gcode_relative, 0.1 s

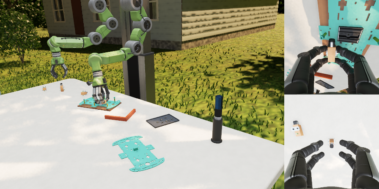R 424 -286 118, -1 0 -100, -83 56 1, 42, tips 18 -29 146, 18 29 146, -18 29 146, -18 -29 146. L 419 258 44, 10 29 -95, -91 -35 -20, 19, tips 18 17 146, 18 -18 146, -18 -15 146, -18 14 146. Base. Camera 1157 1428 550, -64 -70 -33, -72 69 -5

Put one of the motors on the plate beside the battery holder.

T1 G91 G1 X0.0 Y0.0 Z0.0 A0.0 B0.0 C0.0 S42.0
T2 G91 G1 X-1.2 Y-0.2 Z-0.1 A0.0 B0.0 C0.0 S4.5
